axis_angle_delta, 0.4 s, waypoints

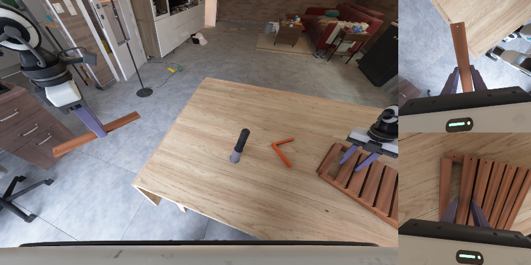R 412 -657 43, -15 -13 -98, -74 -64 19, 40. L 425 315 258, 0 0 -100, -77 -64 0, 35. Base. Head 0 50. Camera 147 0 574, 64 0 -77, 0 -100 0

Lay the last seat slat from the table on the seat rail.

right position: 0.0 0.0 0.2; rotation: 0.97 -0.23 0.06 0.1
left position: 0.0 0.0 0.0; gripper: 2.5
base: 0.0 0.0 0.0
